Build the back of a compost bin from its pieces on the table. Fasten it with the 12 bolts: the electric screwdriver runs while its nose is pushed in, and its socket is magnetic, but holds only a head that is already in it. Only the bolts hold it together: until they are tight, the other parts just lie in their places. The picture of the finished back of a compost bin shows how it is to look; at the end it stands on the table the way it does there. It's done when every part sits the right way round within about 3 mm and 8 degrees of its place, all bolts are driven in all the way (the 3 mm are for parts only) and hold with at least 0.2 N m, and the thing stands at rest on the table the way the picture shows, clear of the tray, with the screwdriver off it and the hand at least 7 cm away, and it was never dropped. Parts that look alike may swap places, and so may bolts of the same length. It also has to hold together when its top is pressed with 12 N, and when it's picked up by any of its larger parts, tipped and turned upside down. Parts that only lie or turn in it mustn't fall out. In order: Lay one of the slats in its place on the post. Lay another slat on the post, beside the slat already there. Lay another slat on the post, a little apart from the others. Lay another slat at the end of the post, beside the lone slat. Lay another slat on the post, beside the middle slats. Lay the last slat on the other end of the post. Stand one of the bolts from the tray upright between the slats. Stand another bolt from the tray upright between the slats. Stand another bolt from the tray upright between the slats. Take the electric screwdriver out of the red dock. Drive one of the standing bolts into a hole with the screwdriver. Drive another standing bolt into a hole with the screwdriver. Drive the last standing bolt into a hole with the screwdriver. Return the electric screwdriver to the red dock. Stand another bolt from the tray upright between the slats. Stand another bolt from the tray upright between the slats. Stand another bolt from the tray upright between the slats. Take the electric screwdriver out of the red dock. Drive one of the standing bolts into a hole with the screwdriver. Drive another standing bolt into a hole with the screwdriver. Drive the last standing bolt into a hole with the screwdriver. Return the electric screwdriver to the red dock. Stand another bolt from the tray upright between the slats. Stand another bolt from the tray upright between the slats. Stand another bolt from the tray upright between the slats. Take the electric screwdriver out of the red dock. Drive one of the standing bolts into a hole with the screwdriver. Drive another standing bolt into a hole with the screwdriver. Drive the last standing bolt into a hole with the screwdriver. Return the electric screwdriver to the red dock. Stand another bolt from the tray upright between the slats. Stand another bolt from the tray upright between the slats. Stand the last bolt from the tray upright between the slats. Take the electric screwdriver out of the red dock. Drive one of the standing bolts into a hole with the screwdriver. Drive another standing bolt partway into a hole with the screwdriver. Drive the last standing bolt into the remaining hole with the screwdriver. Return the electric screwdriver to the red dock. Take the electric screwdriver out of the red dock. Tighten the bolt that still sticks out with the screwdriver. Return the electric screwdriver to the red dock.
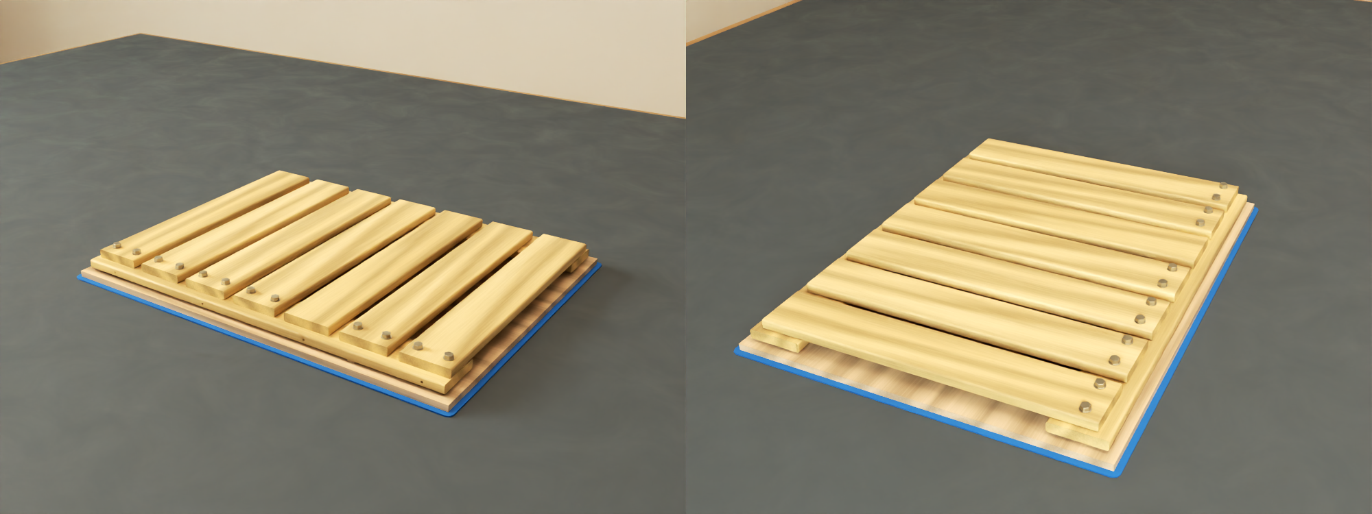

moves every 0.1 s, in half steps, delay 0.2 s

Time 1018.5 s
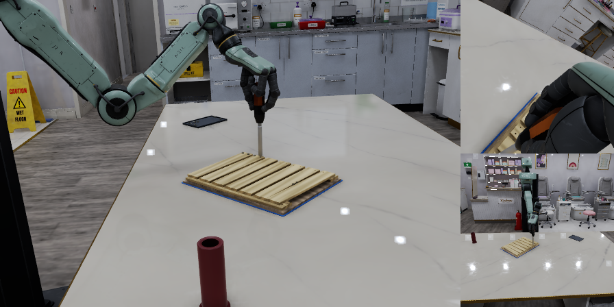C519 R515569560501600499588499452019t519536648i530572650m507576649r487552568e419563554

hold
R499510498
hold
hold
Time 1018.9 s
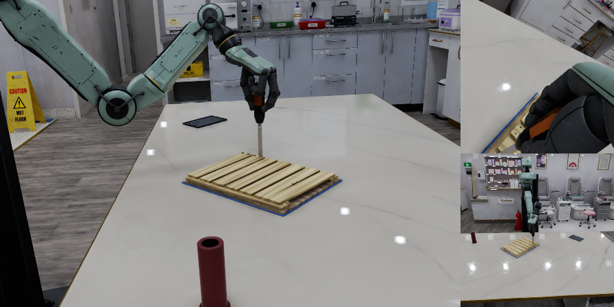C519 R515569560501600499588499452019t519536648i530572650m507576649r487552568e419564554

hold
hold
hold
hold
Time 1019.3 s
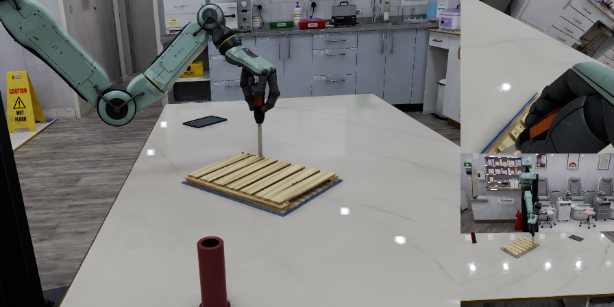C519 R515569560501600499588499452019t519536648i530572650m507576649r487552568e419564554

R498510501
hold
hold
hold
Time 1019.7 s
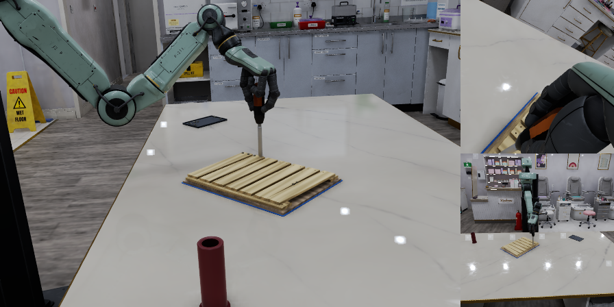C519 R515569560501600499588499452019t519536648i530572650m507576649r487552568e419564554

hold
hold
hold
hold
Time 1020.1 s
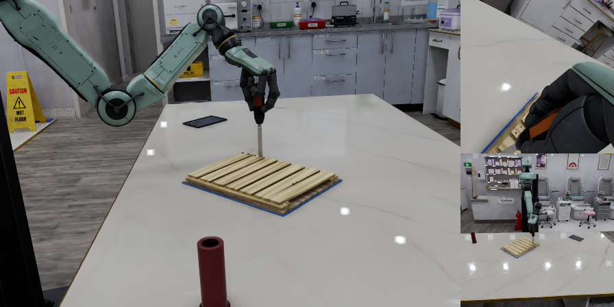C519 R515569560501600499588499452019t519536648i530572650m507576649r487552568e418564554

R499510498
hold
hold
hold
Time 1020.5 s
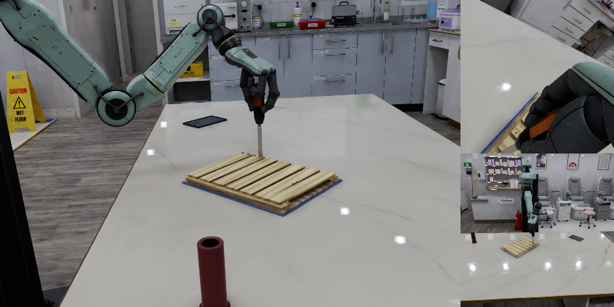C519 R515570560501600499588499452019t519536648i530572650m507576649r487552568e418564554

R500510500500500503500
hold
R500508500
hold
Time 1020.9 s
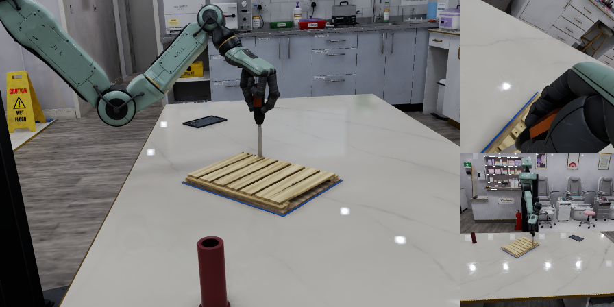C519 R515570560500600499588499452019t519536648i530572650m507576649r487552568e419564554

hold
R500510500
hold
hold
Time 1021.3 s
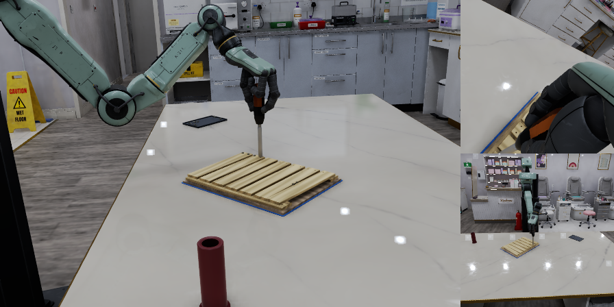C519 R515570560500600499588499452019t519536648i530572650m507576649r487552568e419564554

hold
hold
hold
R499510498
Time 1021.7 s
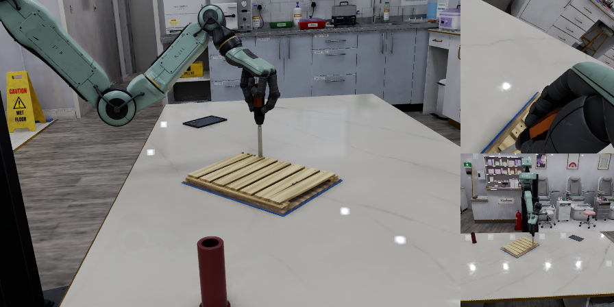C519 R515570560500600499588499452019t519536648i530572650m507576649r487552568e419564554

hold
hold
hold
hold
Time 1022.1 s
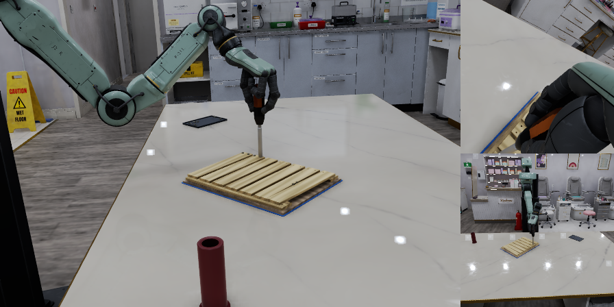C519 R515570560500600499588499452019t519536648i530572650m507576649r487552568e418564554

hold
hold
Rt505540483
R500510500
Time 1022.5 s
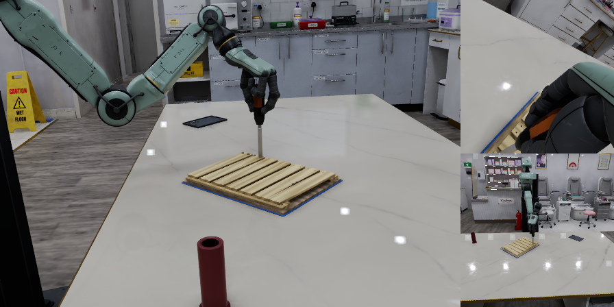C519 R515570560500600499588499452019t519536648i530572650m507576649r487552568e418564554

hold
hold
hold
Rt515539484i498487495m499476489
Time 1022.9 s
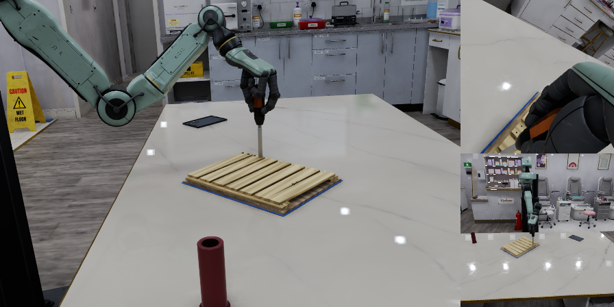C519 R515570560500600499588499452017t511537647i530568649m507578650r487552568e418564554

R498508497t523539484i498492496m499475488
Rt523539483i498491496
R499510498t515539483i496485494m501476489
R500510500t510538484i496481493m501477489
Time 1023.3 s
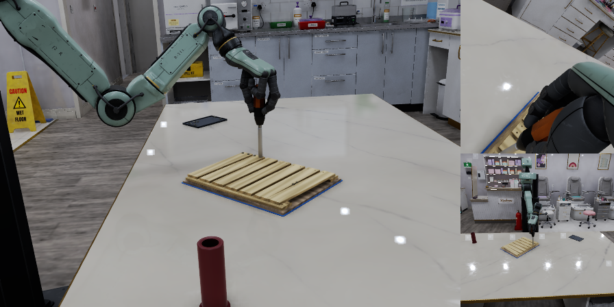C519 R515570560500600499588499452018t518538648i532572650m506577650r487552568e418564554

Rt506537484i495479492
hold
hold
Rm499479490
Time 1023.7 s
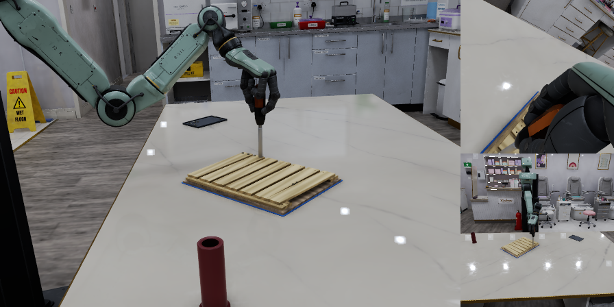C519 R515570560500600499588499452019t522537648i531573650m508576650r487552568e418564554

hold
Rt504538484
R500510500
Rt503538484
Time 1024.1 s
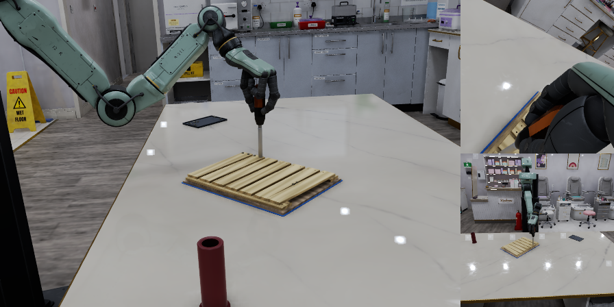C519 R515570560500600499588499452019t522537648i531573650m506575649r487552568e418564554

hold
hold
hold
Rt503538484
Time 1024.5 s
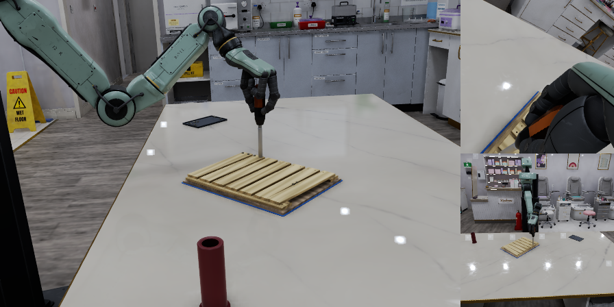C519 R515571560500600499588499452019t522537648i530573650m506575649r487552568e418564554

Rt502538484
hold
Ri497479492
hold
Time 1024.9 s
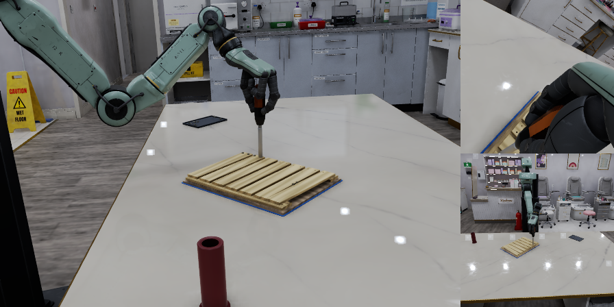C519 R515571560500600499588499452019t521537648i530573650m506576650r487552568e418564554

hold
Rm501479489
hold
Rt503538484
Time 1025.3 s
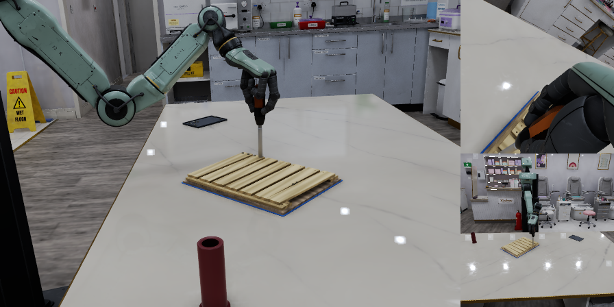C519 R515571560500600499588499452018t521537648i532572650m507576650r487552568e418564554

Rm499479490
hold
hold
hold
hold
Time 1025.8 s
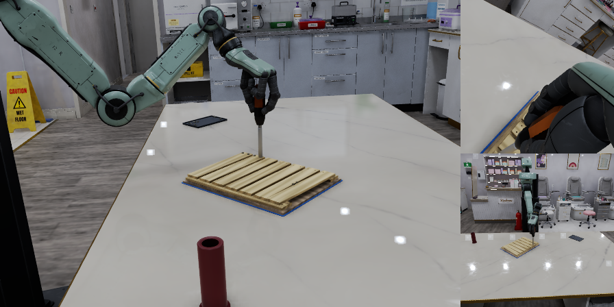C519 R515571560500600499588500452019t521536648i532572650m508576650r487552568e418564554

hold
hold
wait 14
R500502500
R500492500
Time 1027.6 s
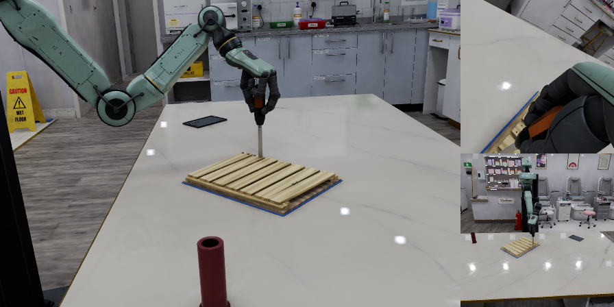C519 R515571560500600499588500452019t521536648i532572650m508576650r487552568e418564554

R500482500
R500474500
R500466500
R497468500
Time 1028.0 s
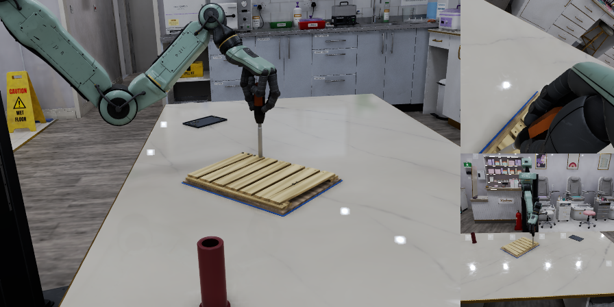C519 R515567560499600499588500452019t520536648i532572650m508576650r487552568e420563554

R503476488
R510486467m499478489
R517494447
R525496431502500499500
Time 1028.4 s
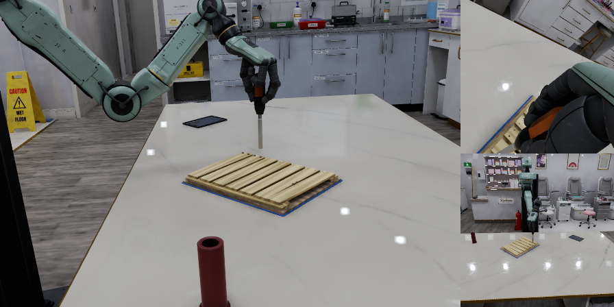C519 R516562557499600499588500452019t520536648i532572650m509576650r487552568e423561553

R527498424i496482493
R530500424
R530502424
R527500424502500499500
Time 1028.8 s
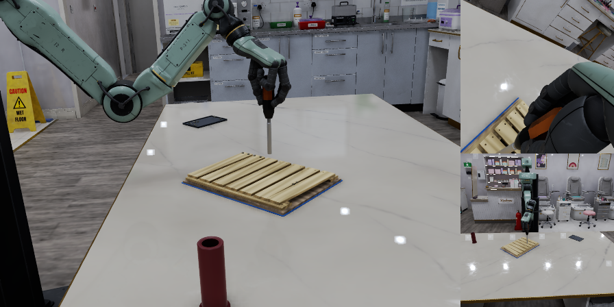C519 R522562541500600500588500452019t520536648i532571650m510576650r487552568e426559545

R526498422
R526494422
R526496422500502497500
R526496425
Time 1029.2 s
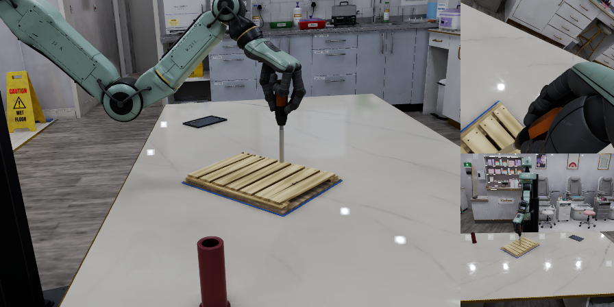C519 R528563523499600501588501452019t520536648i532571650m510576650r487552568e430556536

R524500432t505539483
R520504444
R513510465502500499500
R506516485
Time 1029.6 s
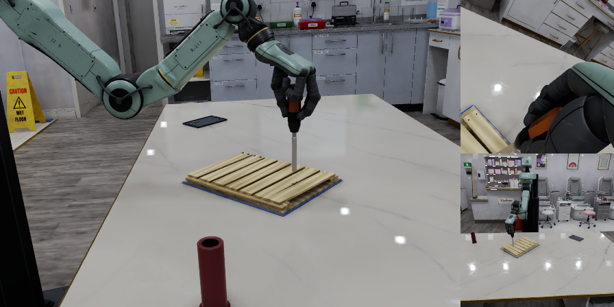C519 R533563508500600501587500451019t520536648i532571650m510576650r487552568e433552528

R500514497
hold
hold
hold
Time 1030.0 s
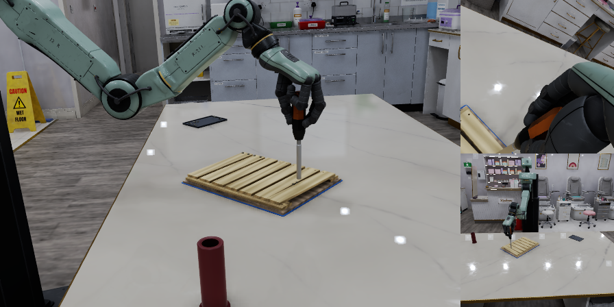C519 R534566506500600502587501452019t520536648i532571650m510576650r487552568e432553527

hold
Rt505539483
Rm497478489
hold
hold
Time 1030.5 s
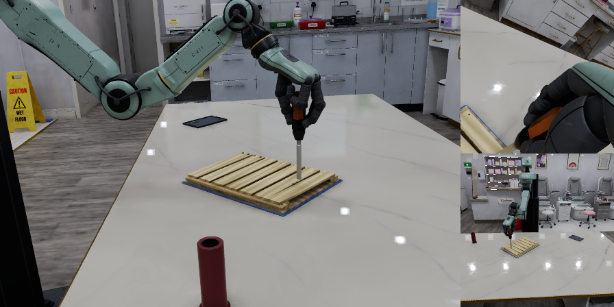C519 R534566506501600502587500451019t520536648i532571650m510576650r487552568e432553527

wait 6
Rt505539483
hold
hold
hold
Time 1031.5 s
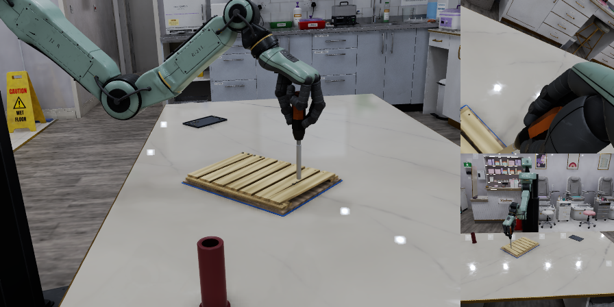C519 R534566506501600502587500451019t521536648i532572650m509576650r487552568e432553527

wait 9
R500502500
R502508499
R502512499
R502510499
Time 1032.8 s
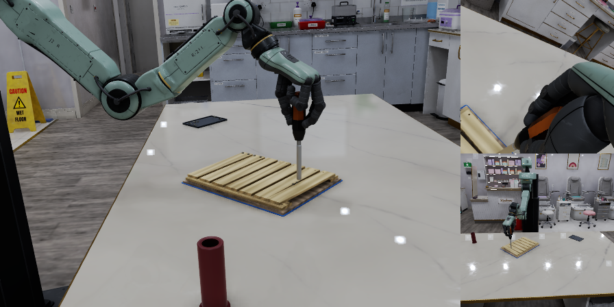C519 R534567506501600502587500452019t521536648i532572650m509576650r487552568e432553527

R500508500
R501504502
R501502502
hold
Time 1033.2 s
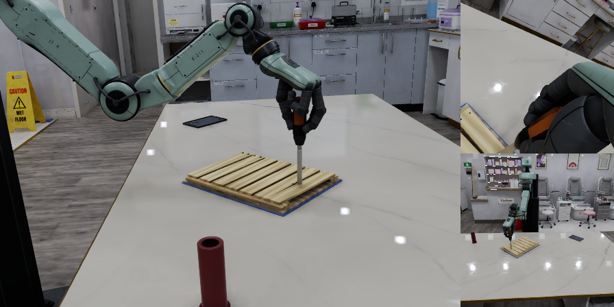C519 R535569506500600502587501451019t521536648i532572650m509576650r487552568e431554527

hold
R498498501
hold
hold
hold
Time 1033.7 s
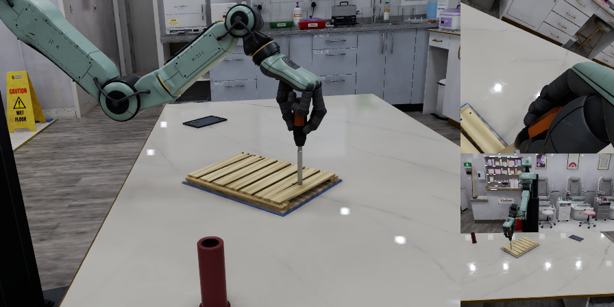C519 R535570506501600502587500451019t521536648i532572650m509576650r487552568e431554528

hold
hold
hold
hold
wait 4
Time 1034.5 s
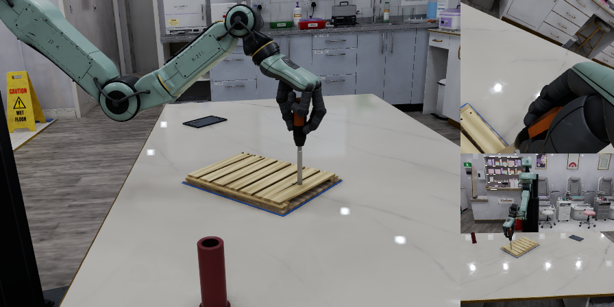C519 R535570506501600502587500451019t521536648i532572650m509576650r487552568e431554528

hold
R500500500
hold
hold
hold
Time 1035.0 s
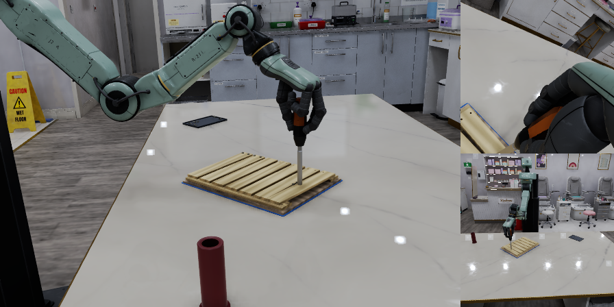C519 R535570506501600502587500451019t521536648i532572650m509576650r487552568e431554528

hold
hold
hold
hold
hold
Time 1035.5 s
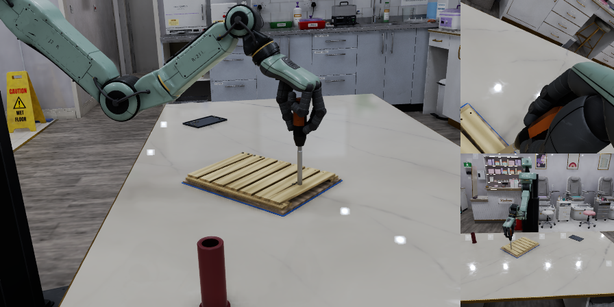C519 R535570506501600502587500451019t521536648i532572650m509576650r487552568e431554528

hold
hold
hold
hold
hold
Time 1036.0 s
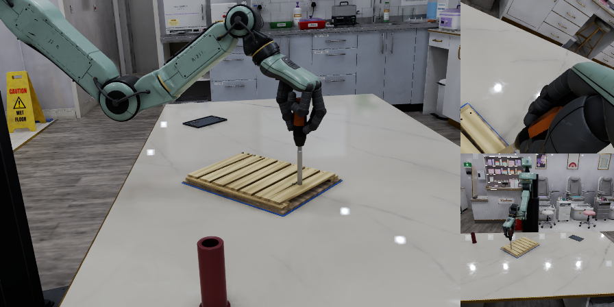C519 R535570506501600502587500451019t521536648i532572650m509576650r487552568e431554528

hold
hold
hold
hold
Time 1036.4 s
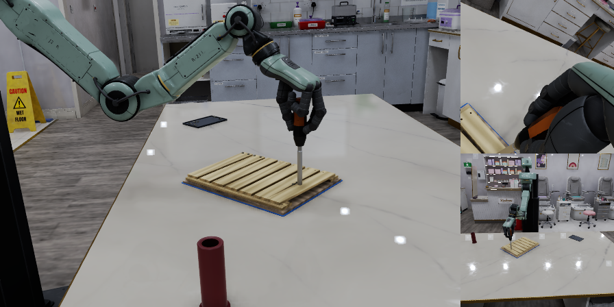C519 R535570506501600502587500451019t521536648i532572650m509576650r487552568e431554528

hold
hold
hold
hold
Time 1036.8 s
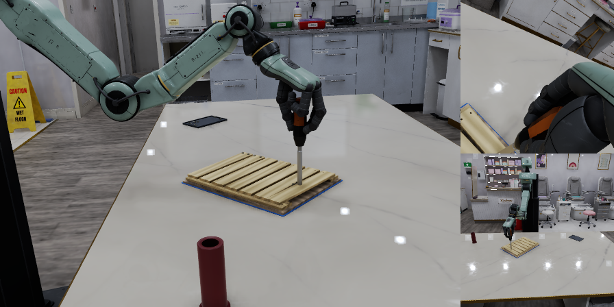C519 R535570506501600502587500451019t521536648i532572650m509576650r487552568e431554528

hold
Rm498478488
R498500501
R494498502
R490498503m497478489
R488498504
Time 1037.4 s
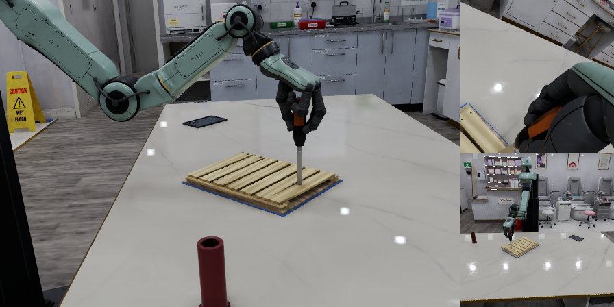C519 R534570507500600502587500451019t521536648i532572650m510576649r487552568e431554528

R488498504
R487498500
R488498494
R488498491
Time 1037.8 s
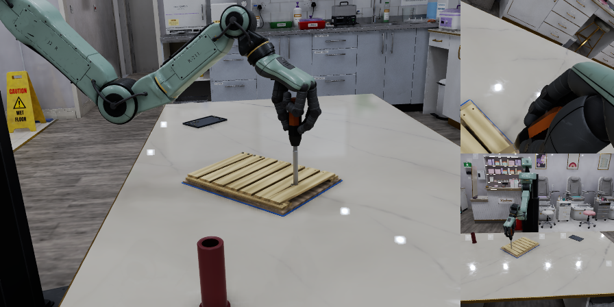C519 R531570507501600502587500452019t522536648i532572650m507575649r487552568e429556528

R490498490t503539483
R490498490
R489498488
R489498488
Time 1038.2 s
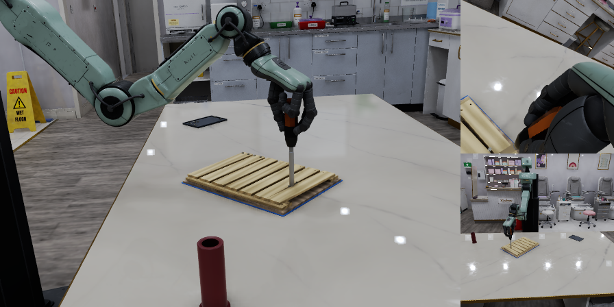C519 R529570505501600502587500451019t521536648i532572650m507575649r487552568e428557527

R492496489
R495492494
R498486497
R497478492
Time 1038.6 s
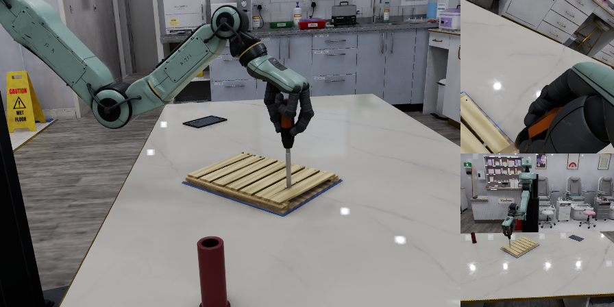C519 R527569503501600502587500452019t521536648i532572650m507575649r487552568e427558526

R498472487t502539483
R497470482
R494474482
R494484489
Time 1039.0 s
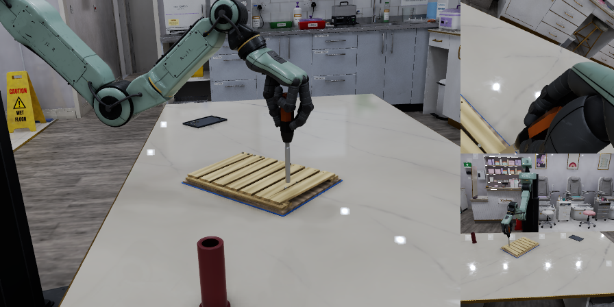C519 R527564500501600502587500452019t521536648i531572650m507575649r487552568e428556524

hold
R500496500
hold
R500498500
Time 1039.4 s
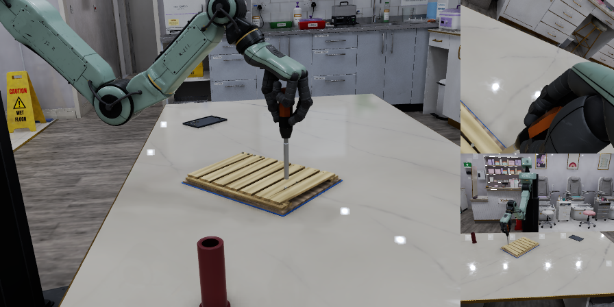C519 R526562499501600502587500451019t521536648i531572650m507575649r487552568e429555524

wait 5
Rt502539483
hold
hold
hold
